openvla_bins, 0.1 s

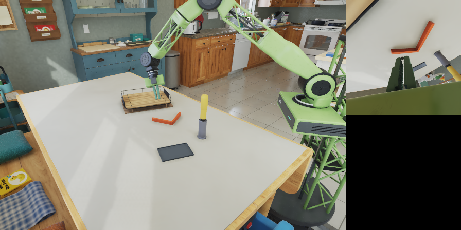R -87 -89 1236, 19 98 -1, 98 -20 -5, 6. Base. Camera 600, -1 -89 -47

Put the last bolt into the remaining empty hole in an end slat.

127 120 143 141 126 128 0 128 128 128
